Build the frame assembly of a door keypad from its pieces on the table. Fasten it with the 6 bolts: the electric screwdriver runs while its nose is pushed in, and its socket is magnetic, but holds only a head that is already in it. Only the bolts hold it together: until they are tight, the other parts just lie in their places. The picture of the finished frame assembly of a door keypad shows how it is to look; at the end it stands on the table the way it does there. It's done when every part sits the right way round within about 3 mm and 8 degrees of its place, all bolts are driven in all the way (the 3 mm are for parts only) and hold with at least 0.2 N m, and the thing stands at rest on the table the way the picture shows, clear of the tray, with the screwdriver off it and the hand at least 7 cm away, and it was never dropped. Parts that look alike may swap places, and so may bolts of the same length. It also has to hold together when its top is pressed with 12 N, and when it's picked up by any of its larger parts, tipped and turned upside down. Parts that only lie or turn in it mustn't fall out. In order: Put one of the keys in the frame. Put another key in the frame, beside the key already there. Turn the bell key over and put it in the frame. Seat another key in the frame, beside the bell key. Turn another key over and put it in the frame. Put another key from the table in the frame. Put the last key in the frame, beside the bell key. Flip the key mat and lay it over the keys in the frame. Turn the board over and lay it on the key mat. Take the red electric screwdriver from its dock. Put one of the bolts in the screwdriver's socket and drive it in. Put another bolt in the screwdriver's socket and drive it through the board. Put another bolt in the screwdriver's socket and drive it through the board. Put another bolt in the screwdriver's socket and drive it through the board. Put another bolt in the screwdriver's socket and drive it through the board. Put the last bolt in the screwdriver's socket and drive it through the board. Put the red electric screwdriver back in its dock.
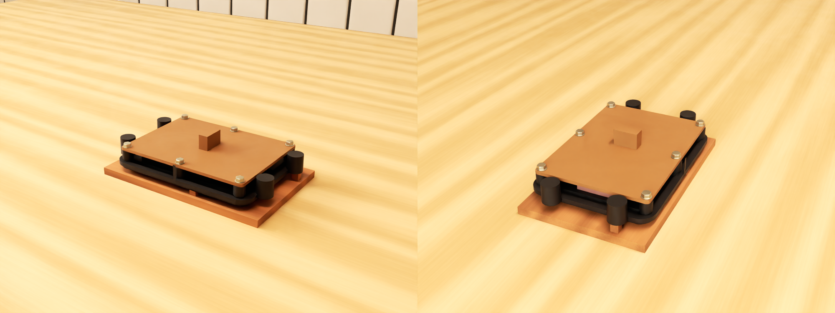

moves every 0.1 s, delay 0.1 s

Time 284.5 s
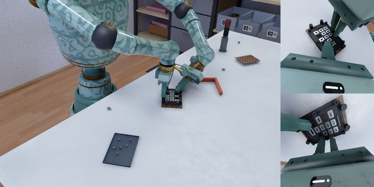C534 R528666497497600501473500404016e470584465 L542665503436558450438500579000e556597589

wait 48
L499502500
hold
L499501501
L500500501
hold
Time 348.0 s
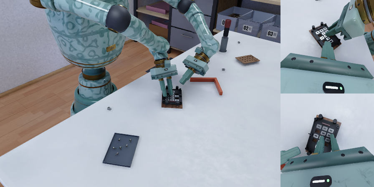C534 R532665495520588457410499457020e481573478 L547656507436559450438500579000e559592595

R499501500
hold
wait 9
Re497507496
hold
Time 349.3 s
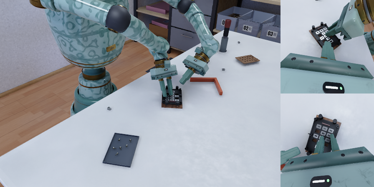C534 R532665495520588457410499457020e480573478 L547656507436559450438500579000e559592595

hold
hold
hold
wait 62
R500500500501501500500
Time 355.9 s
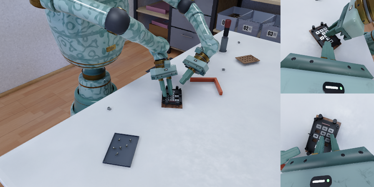C534 R532665495520588457410499457020e480574477 L547656507436559450438500579000e559592595

R500500500503501501500
R500500500505500501500
R499501500505500501500
R499501500504501501500
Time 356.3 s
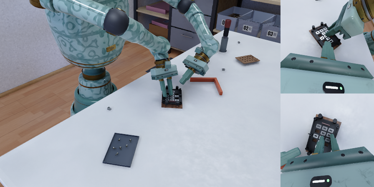C534 R532665495519590461410500457020e479575475 L547656507436559450438500579000e559592595

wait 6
R500500500
hold
hold
hold
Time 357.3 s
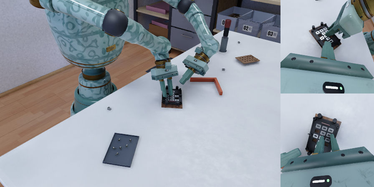C534 R532665495517591463409500458021e478575474 L547656507436559450438500579000e559592595

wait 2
Re496507497
hold
R499500500
hold
